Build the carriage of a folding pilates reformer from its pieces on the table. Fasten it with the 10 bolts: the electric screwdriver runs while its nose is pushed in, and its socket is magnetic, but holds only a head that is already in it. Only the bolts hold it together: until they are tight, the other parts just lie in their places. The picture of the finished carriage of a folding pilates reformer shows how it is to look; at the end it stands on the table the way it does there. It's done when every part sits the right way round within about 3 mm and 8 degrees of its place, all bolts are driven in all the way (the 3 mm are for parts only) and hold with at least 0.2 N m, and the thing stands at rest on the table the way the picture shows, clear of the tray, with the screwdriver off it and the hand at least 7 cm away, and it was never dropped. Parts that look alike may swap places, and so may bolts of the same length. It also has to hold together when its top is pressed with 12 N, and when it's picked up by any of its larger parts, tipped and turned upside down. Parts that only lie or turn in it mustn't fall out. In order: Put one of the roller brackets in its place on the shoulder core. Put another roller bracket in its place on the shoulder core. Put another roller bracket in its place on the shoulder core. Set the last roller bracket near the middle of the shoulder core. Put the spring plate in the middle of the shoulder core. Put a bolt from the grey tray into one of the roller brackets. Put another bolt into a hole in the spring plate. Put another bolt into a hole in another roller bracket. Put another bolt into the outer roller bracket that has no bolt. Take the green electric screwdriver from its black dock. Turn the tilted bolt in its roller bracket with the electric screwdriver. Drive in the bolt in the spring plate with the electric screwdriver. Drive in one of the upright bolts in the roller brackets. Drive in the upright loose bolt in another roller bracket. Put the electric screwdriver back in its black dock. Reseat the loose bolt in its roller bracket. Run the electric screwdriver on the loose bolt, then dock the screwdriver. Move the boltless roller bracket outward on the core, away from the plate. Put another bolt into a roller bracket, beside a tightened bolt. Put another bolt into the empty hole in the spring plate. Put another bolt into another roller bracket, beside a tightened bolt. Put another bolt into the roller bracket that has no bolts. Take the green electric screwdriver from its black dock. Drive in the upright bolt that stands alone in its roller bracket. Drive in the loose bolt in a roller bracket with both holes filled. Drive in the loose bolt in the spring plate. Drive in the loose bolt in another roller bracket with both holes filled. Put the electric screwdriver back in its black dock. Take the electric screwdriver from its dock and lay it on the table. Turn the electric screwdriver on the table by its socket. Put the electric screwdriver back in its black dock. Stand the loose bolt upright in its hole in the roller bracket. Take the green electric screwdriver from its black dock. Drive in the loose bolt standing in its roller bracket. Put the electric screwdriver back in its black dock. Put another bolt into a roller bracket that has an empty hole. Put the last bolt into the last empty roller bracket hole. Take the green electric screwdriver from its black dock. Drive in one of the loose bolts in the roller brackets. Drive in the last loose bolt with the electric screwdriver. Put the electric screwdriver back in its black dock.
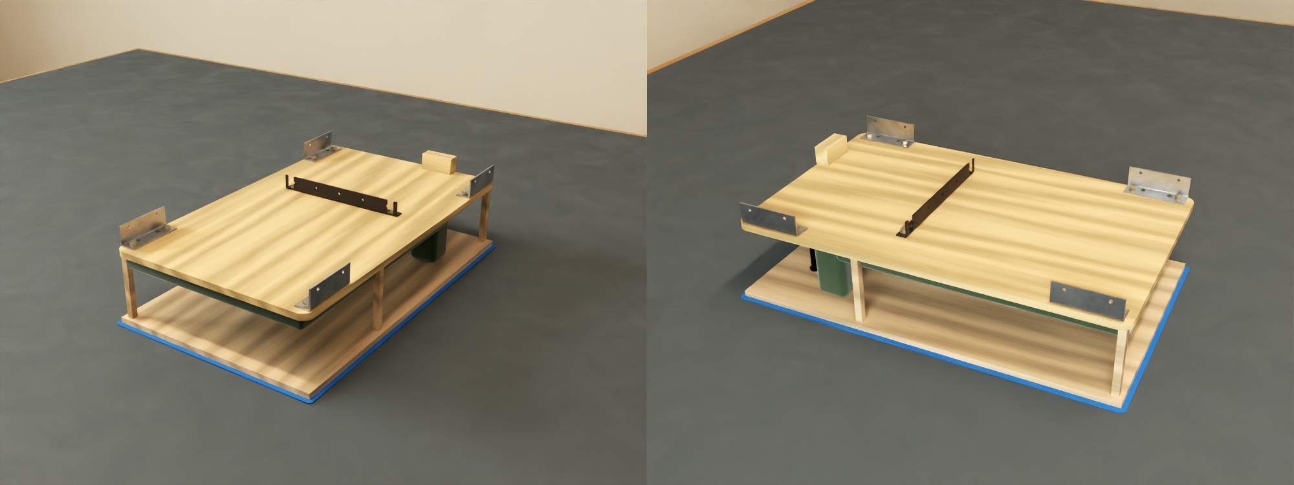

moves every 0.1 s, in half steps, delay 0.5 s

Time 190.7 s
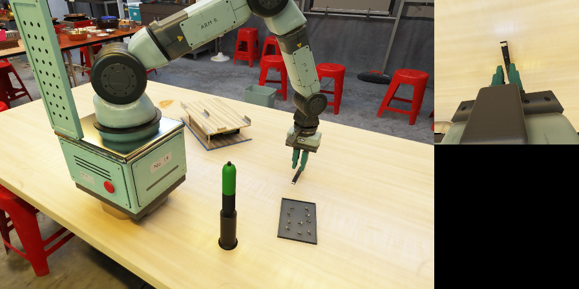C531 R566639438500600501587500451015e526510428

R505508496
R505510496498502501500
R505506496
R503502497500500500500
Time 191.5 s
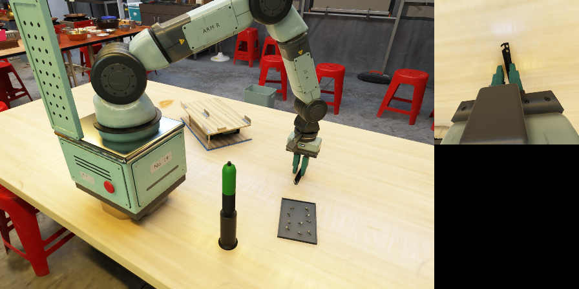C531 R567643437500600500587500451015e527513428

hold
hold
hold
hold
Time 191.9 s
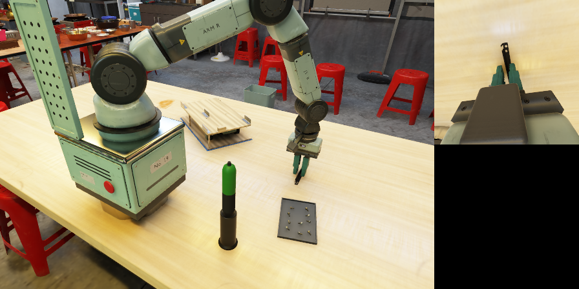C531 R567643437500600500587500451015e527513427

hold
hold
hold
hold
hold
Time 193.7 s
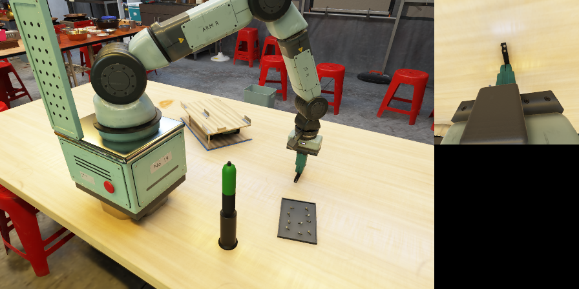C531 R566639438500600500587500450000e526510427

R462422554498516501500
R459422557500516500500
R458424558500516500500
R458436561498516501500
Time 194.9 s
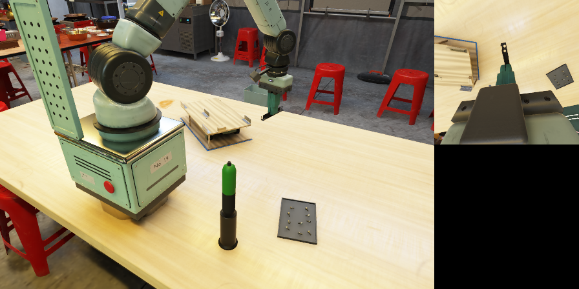C531 R543602470500600500568500427000e495482445

R432522565501516502500
R430530566500516500500
R433536564500516500500
R434542558500514500500
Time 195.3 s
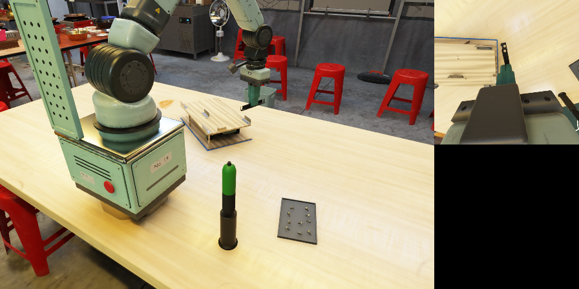C531 R528602487501600500559500419000e485481455

R441542548500512500500
R452540536500510500500
R466536527501506502500
R482528516501504502500
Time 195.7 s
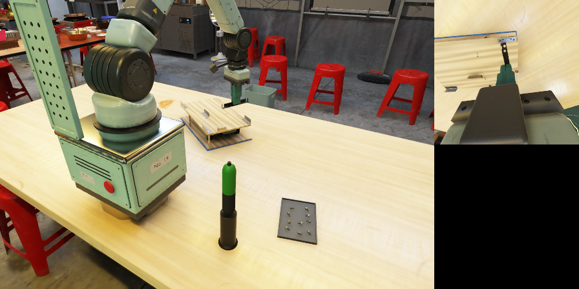C531 R514608500500600500549500413000e477485465

R492518507
R498510501
hold
hold
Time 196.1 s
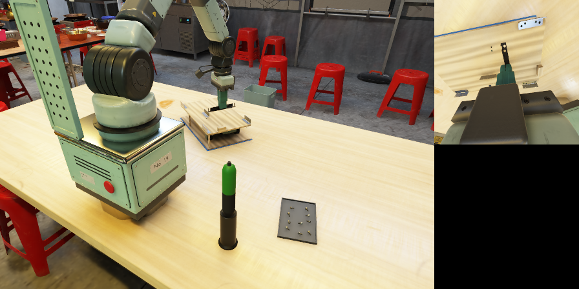C531 R503616508500600500543500410000e472491473

hold
hold
hold
hold
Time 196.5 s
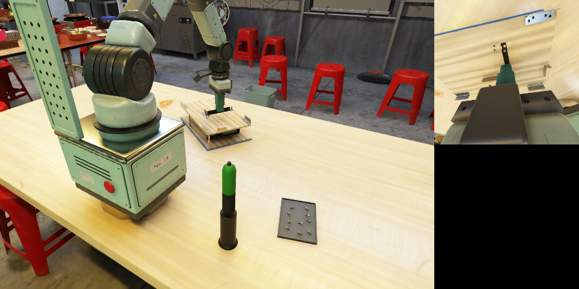C531 R503619509500600500542500409000e473493475

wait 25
R497502503
R492504509
R486506517
R484510522
R489516518
R494522511
R497520505
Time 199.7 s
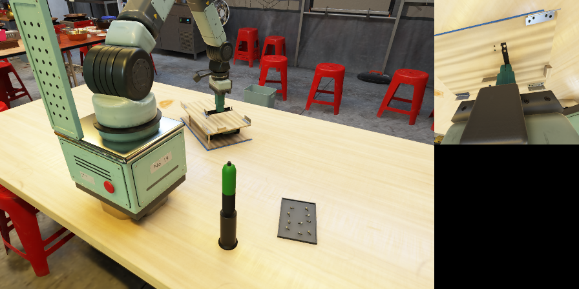C531 R502619510500600500542500409000e472493475

R498518504
R500512503
R498510501
R499508498
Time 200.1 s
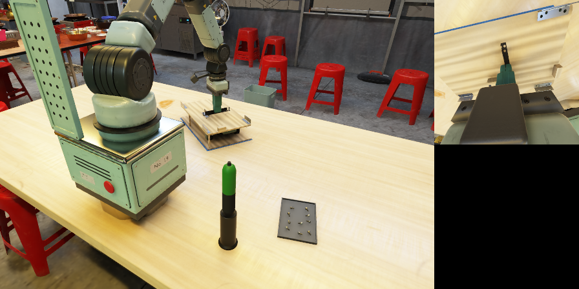C531 R500622513500600500542500409000e471496478

R499508498
R499506498
hold
R497506497
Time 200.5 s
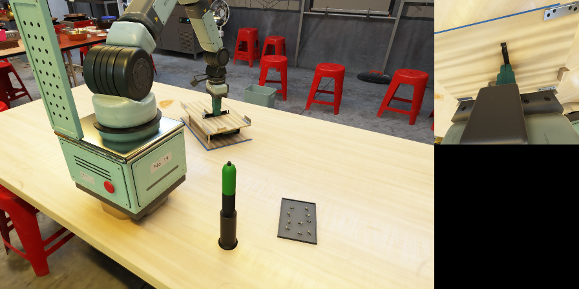C531 R499625514500600500542500409000e472498479

R499506496
hold
R502506496
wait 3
R500504497
R499504496
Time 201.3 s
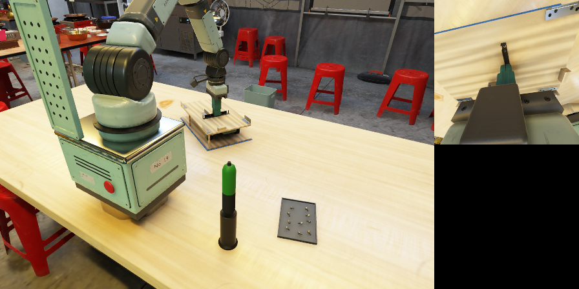C531 R499626514500600501542501409000e472498479

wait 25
R499504496499500498514
R499504496499500498507
hold
hold
R500502500500500500508
hold
hold
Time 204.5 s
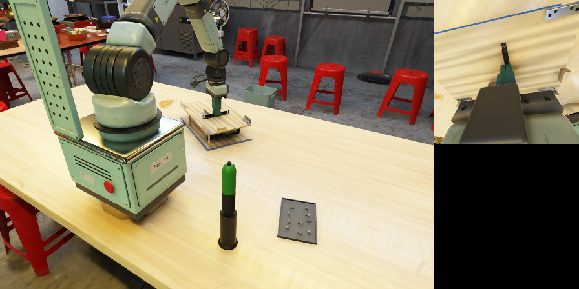C531 R499626514500600501542500409000e471498479

hold
R500498500500500500508
R500494500
R498486501500500500524
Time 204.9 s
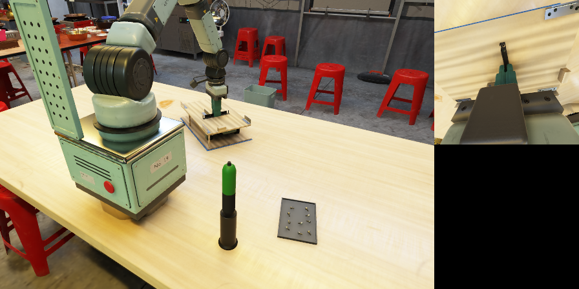C531 R499626514500600500542500409011e472499480

R498474501
R498466501
R499468498
R500474497
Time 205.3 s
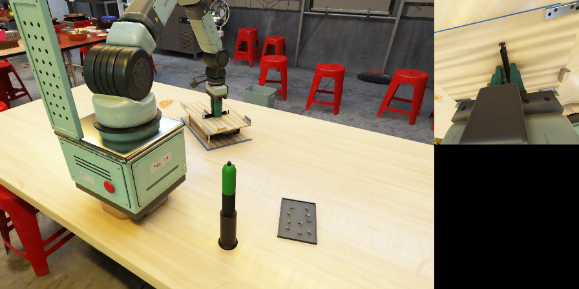C531 R499626514500600500542500409020e471498479

R502484499
hold
hold
hold
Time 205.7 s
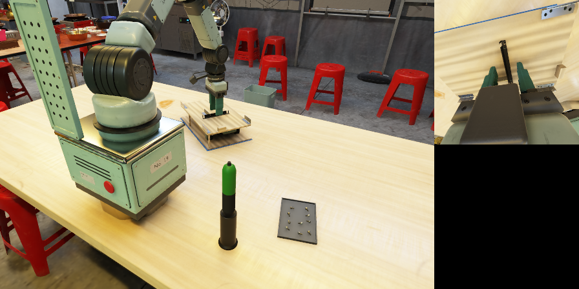C531 R499621514500600500542500409044e470494477

hold
hold
hold
hold
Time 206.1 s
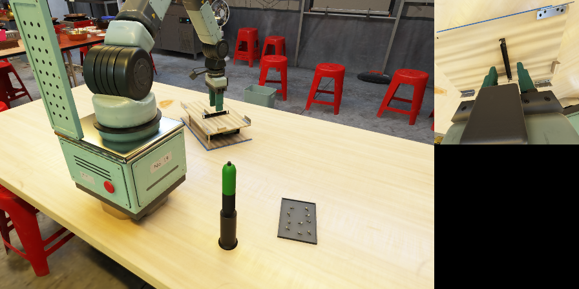C531 R499618514500600500542500409044e469493476

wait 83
R500498500
R502494499
R504488489500502500500
R507486475500504500500
R513484460500506500500
R518484439500508500500
R525486419500510500500
R531492404498514501500
R531494399498514501500
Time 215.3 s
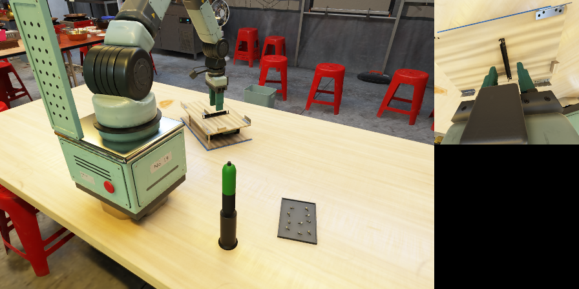C531 R500616512500600500541500409044e469491474

R532494397500514500500
R531492399500514500500
R530494397500514500500
R531496396499514498500
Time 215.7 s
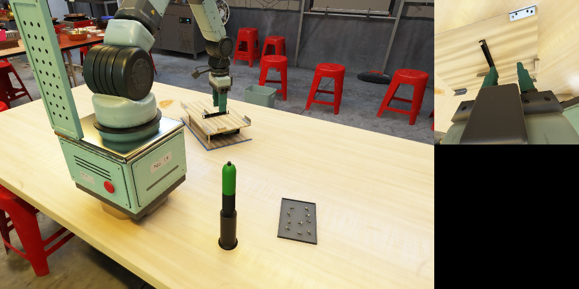C531 R504613498500600500535500406044e474485467

R535498395497514500500
R539500399498514501500
R541502401500516500500
R544502401500516500500
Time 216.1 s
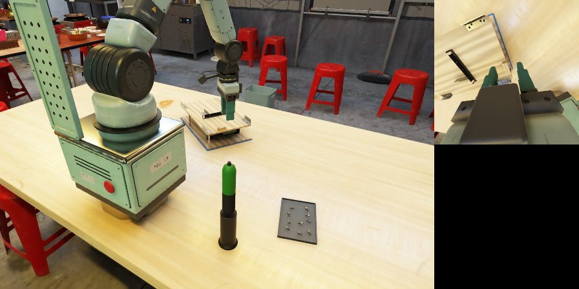C531 R511612477500600501525501403044e482479455

R545500402500514500500
R549500404500514500500
R552502407499514498500
R553508409497514500500
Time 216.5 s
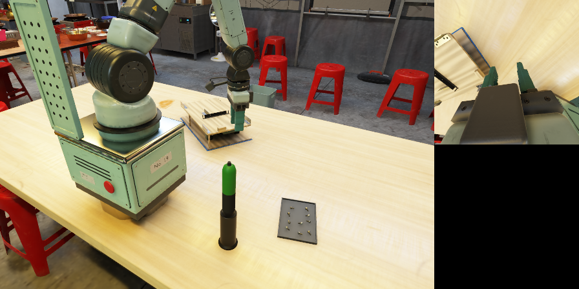C531 R519612455500600500515500401044e491477443

R557514410498514501500
R560520413500514500500
R561526415500514500500
R561530415499514498500
